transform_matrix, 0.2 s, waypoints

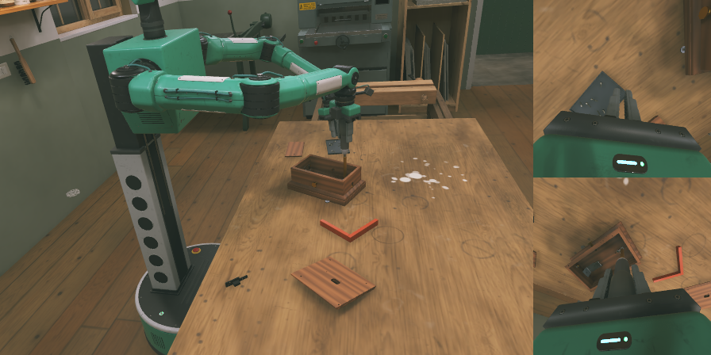R 675 12 226, 0 1 -100, 65 -76 0, 35. L 620 333 99, 13 -17 -98, -75 -66 1, 9. Base. Camera 738 -1306 801, -23 85 -48, 97 21 -10
right matrix: 0.764 0.646 0.004 0.675 0.646 -0.764 0.007 0.012 0.008 -0.003 -1.000 0.226; gripper: 0.035
left matrix: 0.645 -0.753 0.130 0.620 -0.735 -0.657 -0.165 0.333 0.210 0.011 -0.978 0.099; gripper: 0.009
base: 0.000 0.000 0.000

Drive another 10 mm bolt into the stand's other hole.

right matrix: 0.764 0.646 0.004 0.675 0.646 -0.764 0.008 0.012 0.009 -0.004 -1.000 0.222; gripper: 0.000
left matrix: 0.664 -0.747 0.049 0.640 -0.744 -0.665 -0.056 0.363 0.074 0.001 -0.997 0.067; gripper: 0.010
